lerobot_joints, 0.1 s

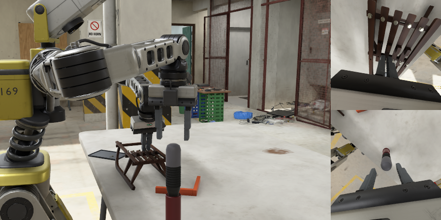R joints 130 86 -117 127 -80 98 -19, 312 -345 249, 0 0 -100, 87 -50 0, 56. L joints 83 15 -100 105 -100 99 3, 358 61 109, 3 32 -95, -100 -1 -3, 6. Torso joints 401. Base. Camera 22 -1134 447, 32 93 -16, 95 -32 0
{"right_j1.pos": 130.0, "right_j2.pos": 85.9, "right_j3.pos": -117.4, "right_j4.pos": 127.1, "right_j5.pos": -80.2, "right_j6.pos": 98.4, "right_j7.pos": -18.9, "right_grip.pos": 51, "left_j1.pos": 83.4, "left_j2.pos": 14.9, "left_j3.pos": -100.0, "left_j4.pos": 105.1, "left_j5.pos": -100.4, "left_j6.pos": 98.8, "left_j7.pos": 2.5, "left_grip.pos": 6, "t1.pos": 400.9, "forward.pos": 0.0, "left.pos": 0.0, "turn_left.pos": 0.0}

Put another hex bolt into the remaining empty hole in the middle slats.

{"right_j1.pos": 130.0, "right_j2.pos": 85.9, "right_j3.pos": -117.4, "right_j4.pos": 127.1, "right_j5.pos": -80.2, "right_j6.pos": 98.4, "right_j7.pos": -18.9, "right_grip.pos": 51, "left_j1.pos": 83.3, "left_j2.pos": 14.4, "left_j3.pos": -100.5, "left_j4.pos": 105.0, "left_j5.pos": -100.9, "left_j6.pos": 99.0, "left_j7.pos": 2.9, "left_grip.pos": 4, "t1.pos": 400.9, "forward.pos": 0.0, "left.pos": 0.0, "turn_left.pos": 0.0}
